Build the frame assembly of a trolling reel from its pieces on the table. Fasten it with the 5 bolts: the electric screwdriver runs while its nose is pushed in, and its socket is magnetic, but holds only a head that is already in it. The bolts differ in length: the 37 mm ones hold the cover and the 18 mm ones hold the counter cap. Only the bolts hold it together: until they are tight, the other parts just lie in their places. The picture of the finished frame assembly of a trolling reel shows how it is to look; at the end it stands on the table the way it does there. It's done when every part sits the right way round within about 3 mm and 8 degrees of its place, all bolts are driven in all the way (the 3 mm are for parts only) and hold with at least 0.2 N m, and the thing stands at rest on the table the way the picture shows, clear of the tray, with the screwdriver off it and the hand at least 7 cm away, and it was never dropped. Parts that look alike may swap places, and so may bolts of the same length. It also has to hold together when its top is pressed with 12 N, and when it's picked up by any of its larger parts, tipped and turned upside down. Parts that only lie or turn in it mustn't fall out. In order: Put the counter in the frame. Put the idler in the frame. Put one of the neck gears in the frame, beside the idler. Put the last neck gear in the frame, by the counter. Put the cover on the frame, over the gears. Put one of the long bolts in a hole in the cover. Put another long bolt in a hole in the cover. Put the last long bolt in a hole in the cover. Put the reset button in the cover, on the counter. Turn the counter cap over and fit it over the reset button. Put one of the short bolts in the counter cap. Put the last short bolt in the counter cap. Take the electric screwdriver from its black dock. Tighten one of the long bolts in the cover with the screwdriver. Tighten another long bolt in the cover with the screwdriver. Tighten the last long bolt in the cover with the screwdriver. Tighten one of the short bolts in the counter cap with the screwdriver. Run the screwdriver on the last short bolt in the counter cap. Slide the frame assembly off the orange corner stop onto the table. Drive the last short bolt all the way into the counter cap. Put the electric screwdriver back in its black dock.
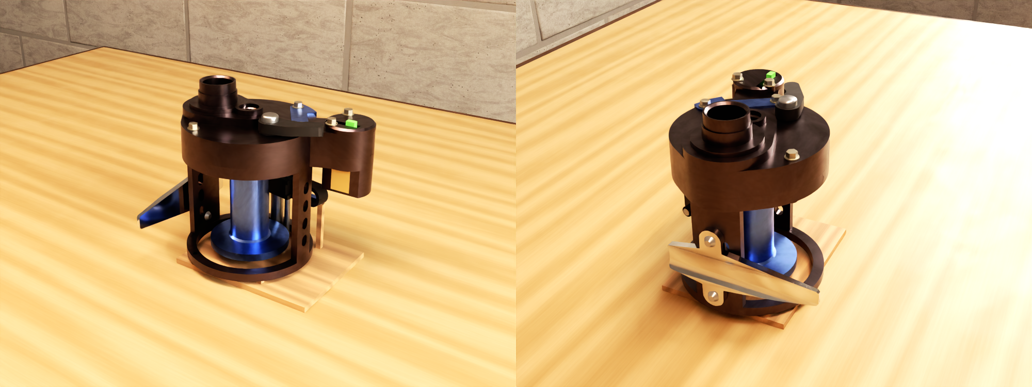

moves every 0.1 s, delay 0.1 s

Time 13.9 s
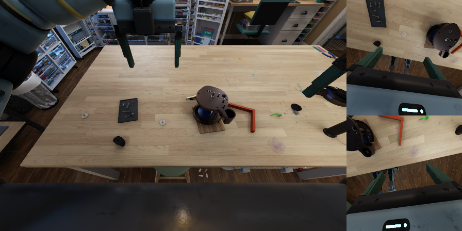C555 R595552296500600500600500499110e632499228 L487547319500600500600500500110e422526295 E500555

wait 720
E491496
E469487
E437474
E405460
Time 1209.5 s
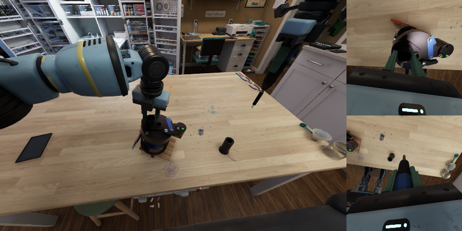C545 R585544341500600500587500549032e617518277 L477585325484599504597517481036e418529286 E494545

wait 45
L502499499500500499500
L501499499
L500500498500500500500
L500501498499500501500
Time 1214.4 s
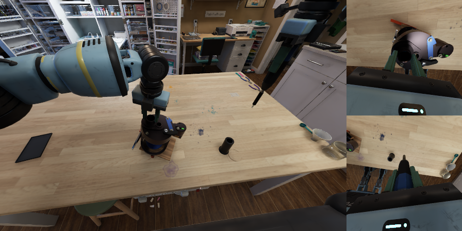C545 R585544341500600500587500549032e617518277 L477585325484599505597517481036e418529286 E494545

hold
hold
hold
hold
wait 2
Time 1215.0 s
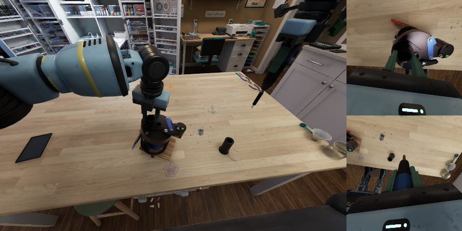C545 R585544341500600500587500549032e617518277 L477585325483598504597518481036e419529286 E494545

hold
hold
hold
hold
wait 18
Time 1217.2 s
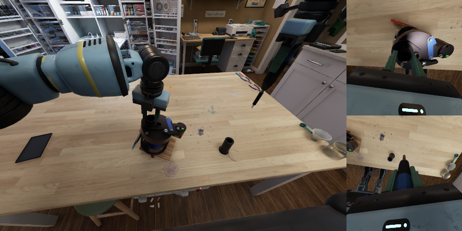C545 R585544341500600500587500549032e617518277 L477585325483598504597518481036e419529286 E494545

hold
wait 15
L499501498500500500500
hold
L499501499
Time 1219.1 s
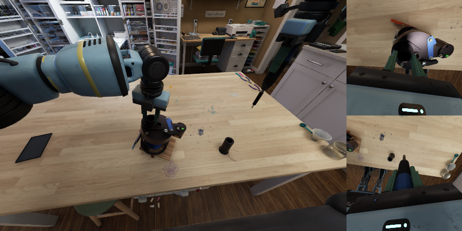C545 R585544341500600500587500549032e617518277 L477585325483598505597518481036e418529286 E494545

hold
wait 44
L498503499500500500514
L498503499500500500506
hold
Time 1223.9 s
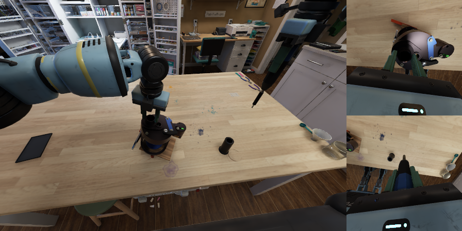C545 R585544341500600500587500549032e617518277 L477586325483598505597518481045e418530286 E494545

L500500500
hold
hold
hold
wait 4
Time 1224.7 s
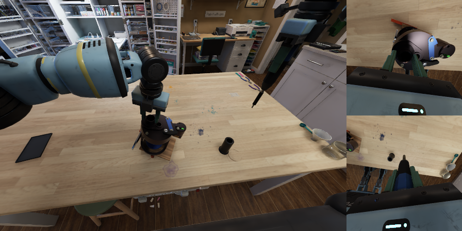C545 R585544341500600500587500549032e617518277 L477586325483598505597518481042e418530286 E494545

hold
hold
hold
hold
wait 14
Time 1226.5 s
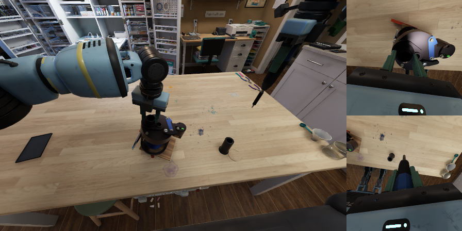C545 R585544341500600500587500549032e617518277 L477586325483598505597518481042e418530286 E494545

hold
hold
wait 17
L500500500500500500514
hold
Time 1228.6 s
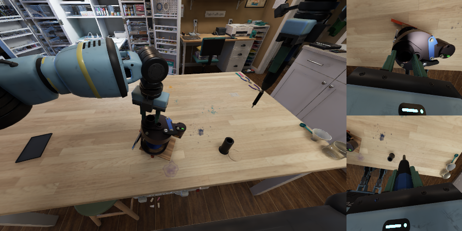C545 R585544341500600500587500549032e617518277 L477586325483598505597518481050e418530286 E494545

hold
hold
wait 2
L500497499
L501490499
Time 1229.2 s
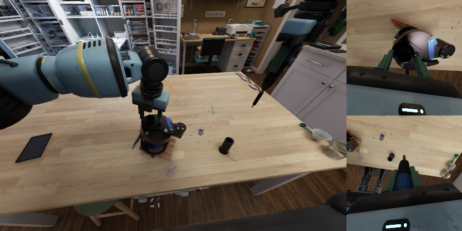C545 R585544341500600500587500549032e617518277 L477586324483598505597518481056e418530286 E494545

L503484499e504489498
Re500499500 L505481498
L504481498e505490499
L503481500
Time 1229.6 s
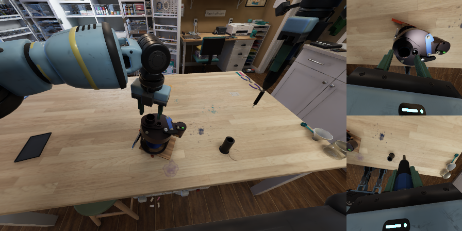C545 R584543341499600501587500549032e617518277 L479577324483598505597518481056e420524285 E494545

L501494499
L501494500
hold
hold
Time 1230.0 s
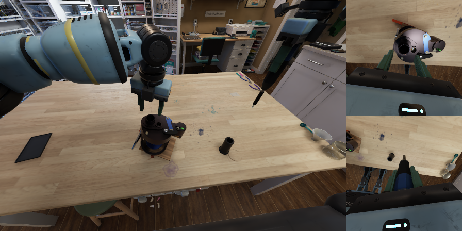C545 R585543340500600500587500549032e617518277 L479575324483598505597517481056e420523285 E494545

hold
hold
hold
hold
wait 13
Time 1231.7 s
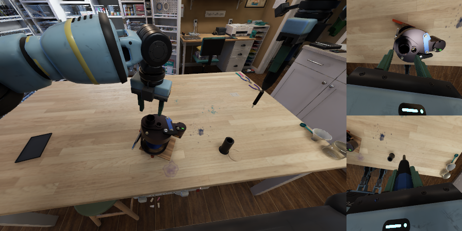C545 R585543341500600500587500549032e617518277 L479575324483598505597518481056e420523285 E494545

hold
hold
hold
hold
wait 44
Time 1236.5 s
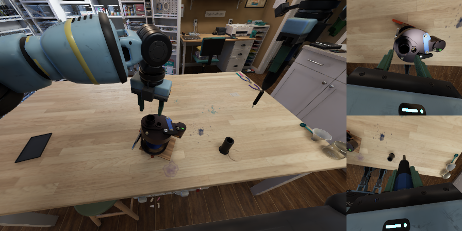C545 R585543341500600500587500549032e617518277 L479575324483598505597518481056e420523285 E494545

hold
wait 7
L498498501499497498504
L494494502499492495500
L490490504499486491508
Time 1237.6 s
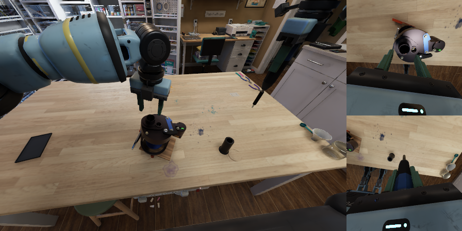C545 R585543341500600500587500549032e617518277 L478574324486599503598514487060e418524284 E494545

L487486505497481487500
L485487505496477485500
L484492505495475485500e473505492
L484498505494476485507
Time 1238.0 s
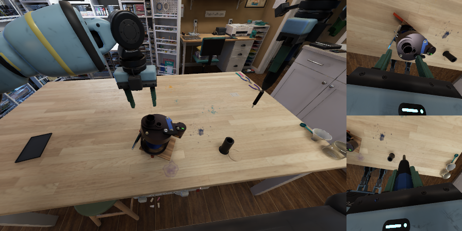C545 R585544341500600500587500549032e617519277 L472570327507600496598494520064e408526282 E494545

L486503504493478486500
L486512504491478488500
L486514505490477487500
L485518505488477486505
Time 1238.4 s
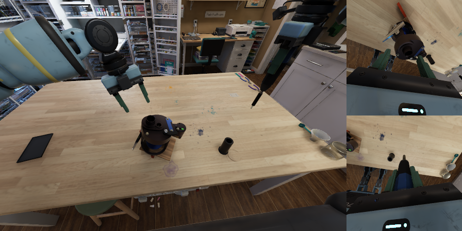C545 R584545341500600500587500549032e617519277 L466574329530595490582480553071e397534279 E494545

L484520505487478487500
L485524505486479488500e483521491
L485531504485479488500
L485536504484481489500
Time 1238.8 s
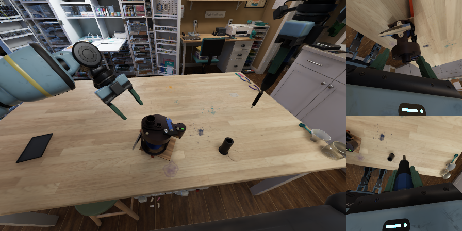C545 R585544341500600500587500549032e617519277 L459584332552584484555482581076e390544275 E494545

L486538504485484490500
L488539503486485491500
L488536502487487492500
L490529502490490494500e499517497
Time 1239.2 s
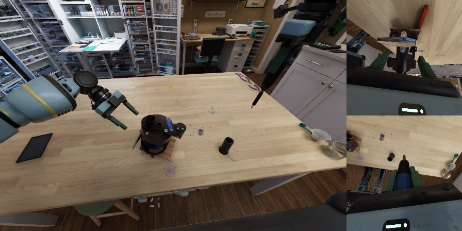C545 R585544341500600500587500549032e617519277 L453600333567572480533495594076e388557272 E494545

L493521502493493496500
L496512502496496498500
L499505500498498499500
hold
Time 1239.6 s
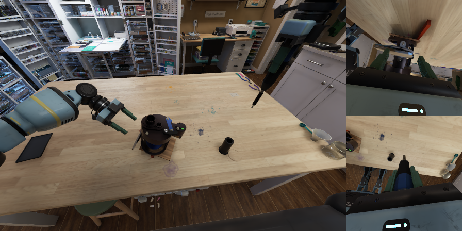C545 R585544341500600500587500549032e617519277 L451607334571567480526501597076e388560272 E494545

hold
hold
hold
hold
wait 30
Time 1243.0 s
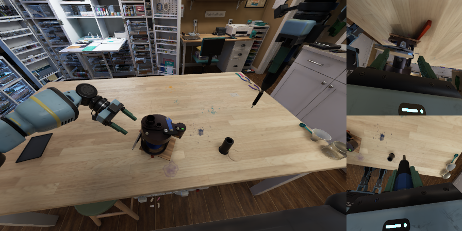C545 R585544341500600500587500549032e617519277 L451607334571567480526501597076e388560272 E494545

hold
hold
hold
hold
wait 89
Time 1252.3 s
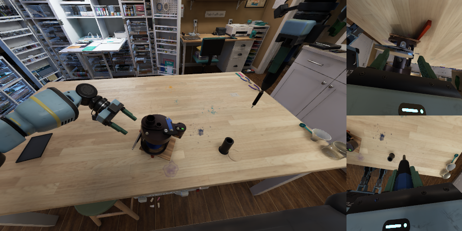C545 R585544341500600500587500549032e617519277 L451607334571567480526501597076e388560272 E494545

hold
hold
hold
hold
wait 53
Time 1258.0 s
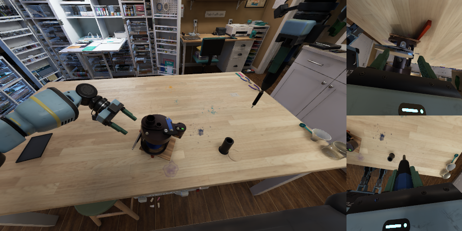C545 R585544341500600500587500549032e617519277 L451607334571567480526501597076e388560272 E494545

L501503499501500501486
L503509496501500503500
L505514494501500504500
L507515495501500504500
L508513496501500503500
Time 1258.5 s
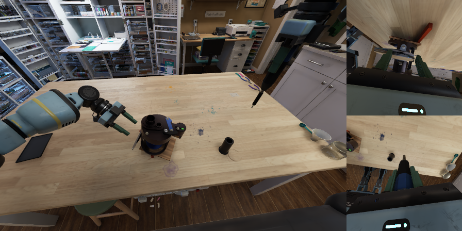C545 R585544341500600500587500549032e617519277 L453612332568571481526501597062e387561271 E494545

L509511496
L508509496
L507508497
L505506499
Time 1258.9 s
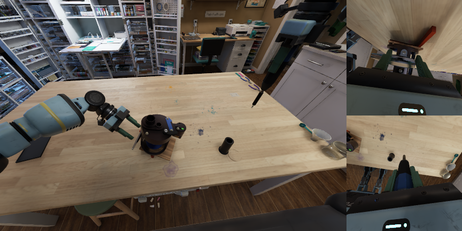C545 R585544341500600500587500549032e617519277 L456616331567572481526501597062e388563271 E494545

hold
L500501500
hold
hold
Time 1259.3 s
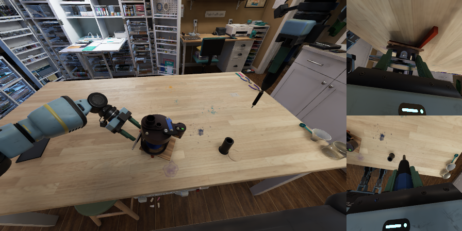C545 R585544341500600500587500549032e617519277 L457617331567572481526501597062e389564272 E494545

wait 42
L501500500
L502502500
L503503499
L503504499
L504504499
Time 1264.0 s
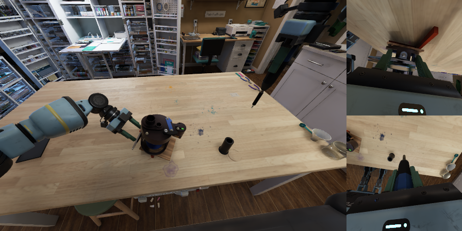C545 R585544341500600500587500549032e617519277 L458618330567572481526501597062e389564272 E494545

L504504499
L503503499
L503503499
L503503499
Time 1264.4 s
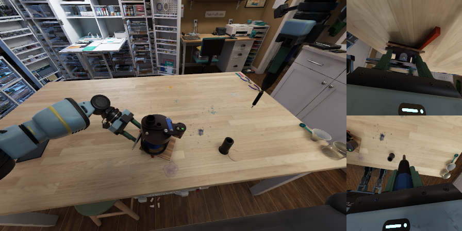C545 R585544341500600500587500549032e617519277 L459619330567572481526501597062e390565272 E494545

L503504499
L503503499
L502503499
L502502499
